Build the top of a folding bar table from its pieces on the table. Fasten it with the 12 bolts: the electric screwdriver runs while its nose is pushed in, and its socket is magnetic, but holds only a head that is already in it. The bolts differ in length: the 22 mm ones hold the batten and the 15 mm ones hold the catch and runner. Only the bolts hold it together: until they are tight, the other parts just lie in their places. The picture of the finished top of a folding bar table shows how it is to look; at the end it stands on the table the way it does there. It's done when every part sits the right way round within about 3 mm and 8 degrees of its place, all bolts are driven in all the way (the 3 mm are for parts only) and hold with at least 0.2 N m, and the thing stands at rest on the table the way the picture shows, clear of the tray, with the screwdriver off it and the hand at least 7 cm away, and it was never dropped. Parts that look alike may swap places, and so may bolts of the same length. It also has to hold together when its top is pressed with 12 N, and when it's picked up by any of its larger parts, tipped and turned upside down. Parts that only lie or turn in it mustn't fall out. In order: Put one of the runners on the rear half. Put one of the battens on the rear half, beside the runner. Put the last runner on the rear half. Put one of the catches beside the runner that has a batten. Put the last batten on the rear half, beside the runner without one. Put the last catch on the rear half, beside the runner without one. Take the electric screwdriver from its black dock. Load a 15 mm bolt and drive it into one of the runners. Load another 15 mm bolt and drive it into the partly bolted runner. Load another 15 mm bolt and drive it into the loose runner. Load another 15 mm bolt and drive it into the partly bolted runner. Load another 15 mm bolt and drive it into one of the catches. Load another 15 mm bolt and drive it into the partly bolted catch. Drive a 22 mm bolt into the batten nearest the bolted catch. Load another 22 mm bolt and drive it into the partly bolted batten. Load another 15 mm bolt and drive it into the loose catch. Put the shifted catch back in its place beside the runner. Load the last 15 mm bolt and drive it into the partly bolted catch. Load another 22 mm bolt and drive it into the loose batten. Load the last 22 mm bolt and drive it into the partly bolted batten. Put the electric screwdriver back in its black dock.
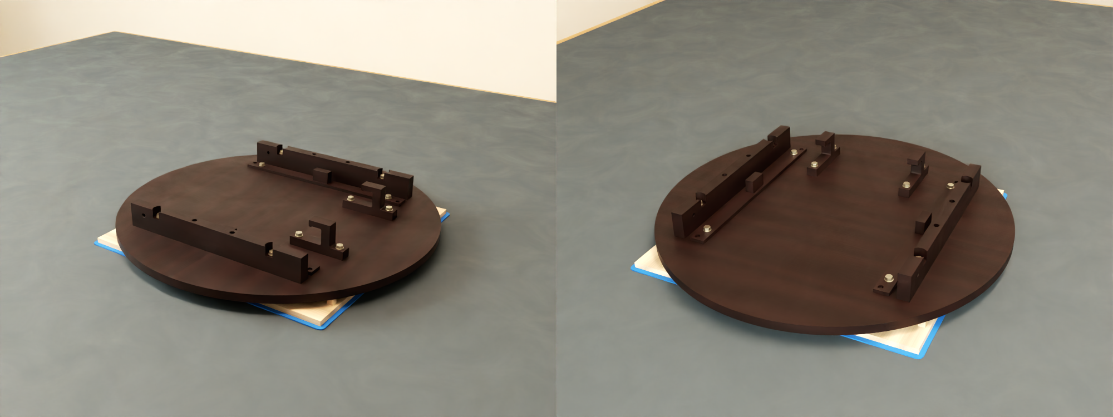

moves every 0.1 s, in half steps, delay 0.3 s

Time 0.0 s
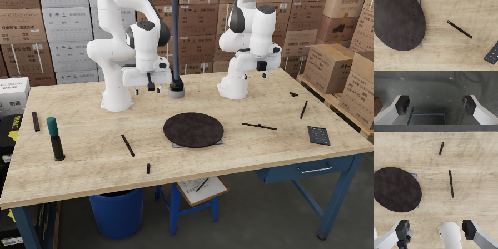C533 R463663558500600500403500475080e414572660 L578648572500600500597500525080e582573690

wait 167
R500500500500500500460 L500500500500500500460
R490504501501500501460 L504506504500508500460
R476512503504500502460 L510514510499518501460
R453522506506500503466 L521534522499534501460
R435530509506500503500 L530556535497548503469
R417536514506500503500 L541576544497558503500
R403538519507502504500 L548582551497562503500
R397538522507500504500 L551582554499566501500
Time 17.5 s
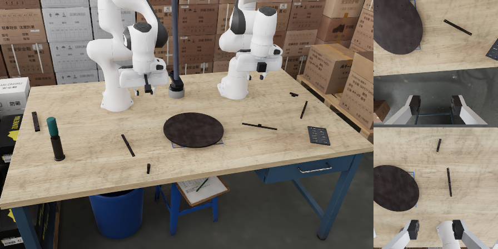C533 R458665558499600502403499475043e414572660 L580651574499600499599501512040e582573692

R399536524506500503500 L553578557497568500500
R400536522506500503500 L550578557497568500500
R402538521506500503500 L546580558497566500500
R400540519504498504500 L541586555497566497500
R399540521503498503500 L537588551497568497500
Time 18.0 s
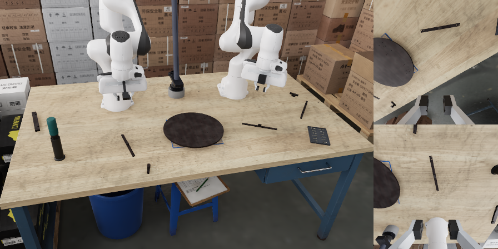C533 R437674563496600507403498474038e411573665 L591670586497600499592502461022e584572697

R399540518503498503500 L534592545499568499500
R399540518 L535594544500568497500
R399536518501498501500 L535596541499568496500
R400534522501496501500 L533596538499566496500
R399532521 L526600531500562497500
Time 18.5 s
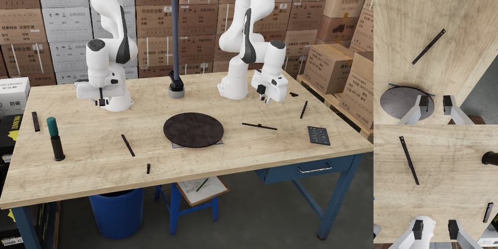C533 R408685569495599512404498473038e409573665 L603694601496600498546500411022e587573694

R397534519499496501500 L519604523502558496500
R396536521 L512592516502544496500
R396540521497496500500 L505568509500526497500
R399540521497496500500 L501540501499512499500
R402538521497496500500 L499522499
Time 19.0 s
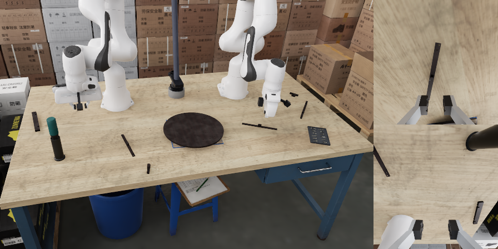C533 R384693573494599512405498470038e407572660 L610717609498600499493499400022e589577672

R400538519496496498500 L499510499
R399542518496494498500
R400544519496494498500
R405540521494494500500
R406542522493494498500
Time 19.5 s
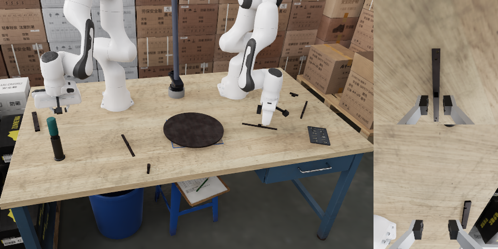C533 R355704580496599510406499466038e400573648 L611730611500600499475499403022e591583661

R407548521493494498500
R416558521492494497500
R427566519492494497500
R451562513493496498500
R477550505
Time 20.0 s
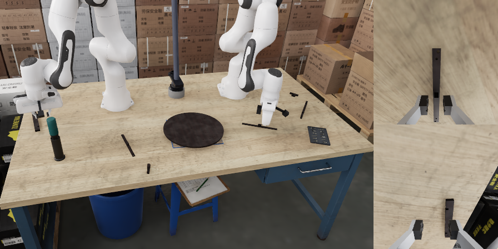C533 R331716585498600505408500460038e390578631 L611731611500600499475499403022e591583661

R493532498499498501500
R499522499499498501500
R499512499
R500504500
hold
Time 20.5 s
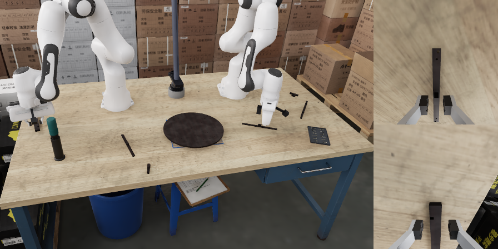C533 R320729589500600501410501456038e378587620 L611731611500600500475500403022e591583661

hold
hold
hold
hold
hold
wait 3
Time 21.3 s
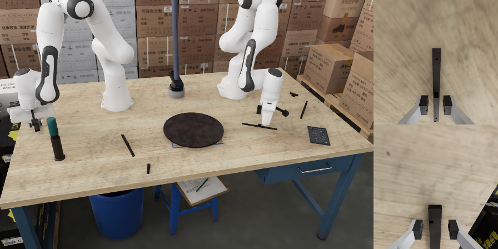C533 R320731588500600500410500456038e377588620 L611730611500600499475499403022e591583661

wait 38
R499496501 L499496499500494503500
R498490504 L499488499500482506500
R487486518 L499480501497468511500
R473488539499498501500 L499476501497454514500
R458494564 L497478503498444516500
R449498583499500501500 L497478503499438517500
R447496596 L496480507502434517500
R451490600 L496480507505434514500
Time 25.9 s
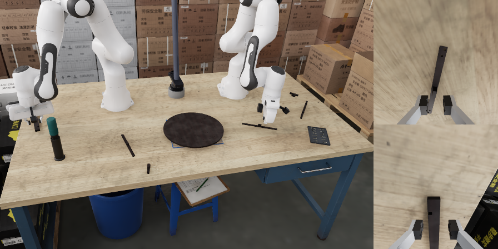C533 R317728593499600499410499456038e377586623 L610727611493600497497497400022e592581665

R462488594 L496484507508434512500
R469492584501502499500 L494486505510436510500
R481504559 L494488505511436509500
R491520531501502499500 L493490504512436507500
R501526510 L493494504511434506500
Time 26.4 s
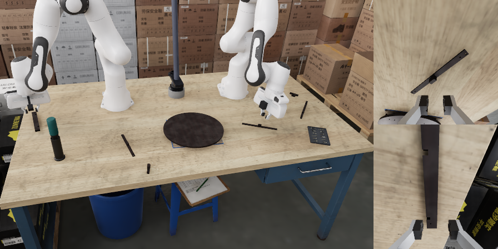C533 R305727616499600499411498455038e371585632 L610722613483598492554502416022e591578672

R503520503 L491496503513434505500
R500508500501500501500 L491500503513434505500
L493502498514436503500
L493504496513436502500
L493506496514434500500
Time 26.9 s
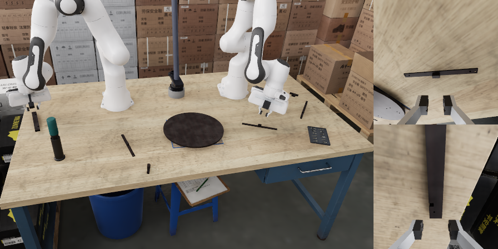C533 R302730625500600499410500456038e367587634 L608720614482598491592514463022e589577675

L494508497513434499500
L496510496511434498500
L497510494511434498500
L497512497513434496500
L497512497511436495500
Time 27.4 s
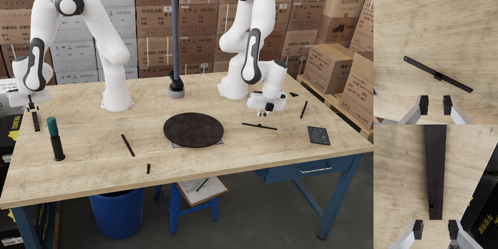C533 R302731625500600500410500456038e367587633 L606721613485599493596516524022e589577673

L499514499509434492500
L499516499509434492500
L500516500507434490500
L500516500506444492500
L499518501503458494500e477512475
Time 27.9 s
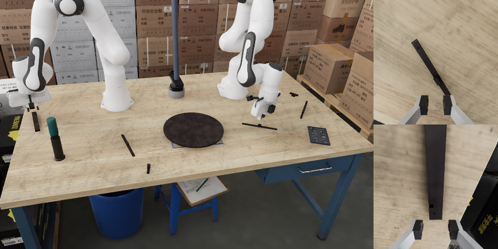C533 R302731625500600500410500456038e367587633 L605724612493600497564507576022e587579668

L499518499502476496500
L499514499
L500510500
hold
hold
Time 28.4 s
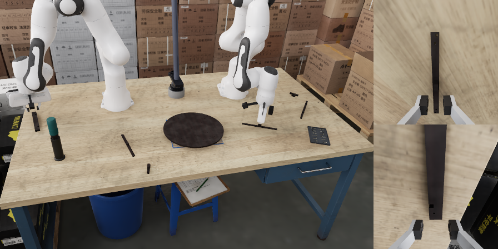C533 R302731625500600500410500456038e367587633 L605729612500600500525500597022e582582662

hold
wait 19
R500502500
R500508500 L500508500
R500516500 L501518501
R500520500 L501522501
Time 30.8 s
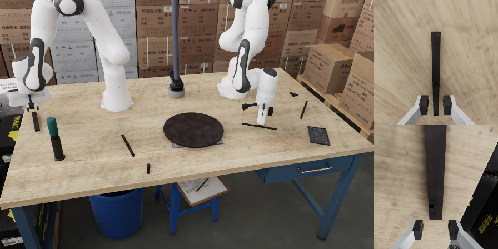C533 R302731625500600500410500456038e367587633 L605730612500600500525500597022e582583661

R497520500 L501520501
R497516500 L501518501
R499512499 L500514500
R500508500 L500508500
R500504500 L500504500
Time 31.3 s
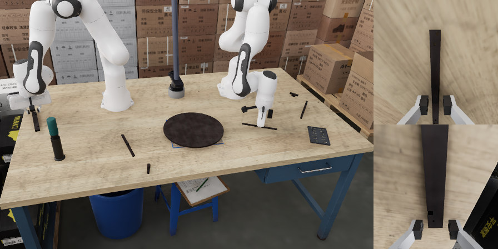C533 R302735624500600500410500456038e364590632 L605734612500600500525500597022e583585656

hold
R501500501
R501500501500500500462 L500500500500500500478
hold
hold
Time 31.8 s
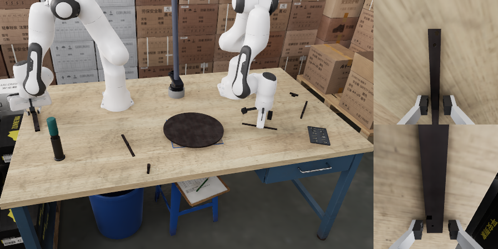C533 R302736624500600500410500456038e362591632 L605736612500600500525500597022e584587654

hold
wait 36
L500496500
L500482500500502500500
L499464499500508500500
L490450498501524501500
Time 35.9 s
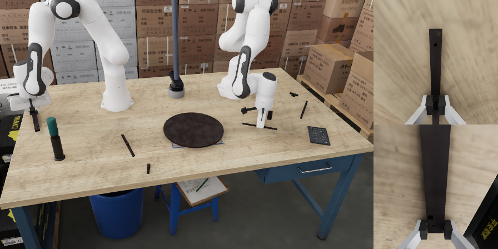C533 R302736625500600500410500456023e362591632 L605736612500600500525500597007e584587654

L475444499503540503500
L448452497503554503500
L424464498504564504500
L410474497504568504500
L405478495503568506500
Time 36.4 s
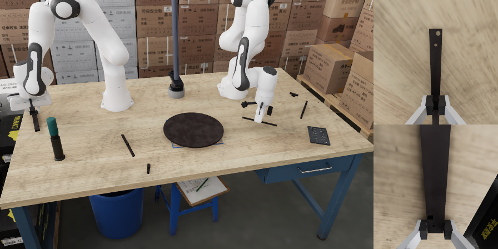C533 R302736625500600500410500456023e362591632 L603727612499600501541500591007e582580665

L405486498500566506500
L408490501500568506500
L411492504500568506500
L412490503500566506500
L412488506498566504500
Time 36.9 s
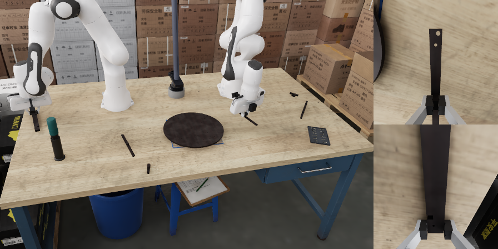C533 R302736625500600500410500456023e362591632 L580720611498600504585500552007e580576675

L409488506498568504500
L409490506498568504500
L409492506498566504500
L411494504496566504500
L409496503496566504500
